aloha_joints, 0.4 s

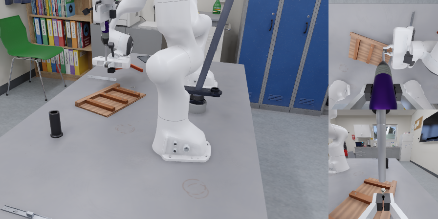R joints -18 33 27 136 92 78 13, 480 -85 144, 0 100 5, 100 0 0, 2. L joints 24 10 23 106 -3 66 48, 477 -72 342, -2 0 -100, 0 -100 0, 35. Camera -71 1325 632, 15 -89 -44, -98 -19 5
[0.422, 0.167, 0.402, 1.843, -0.056, 1.153, 0.842, 0.43, -0.323, 0.574, 0.476, 2.368, 1.604, 1.358, 0.235, 0.03]

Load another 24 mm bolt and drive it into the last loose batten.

[0.421, 0.166, 0.401, 1.847, -0.056, 1.150, 0.840, 0.00, -0.320, 0.575, 0.479, 2.367, 1.609, 1.354, 0.235, 0.04]
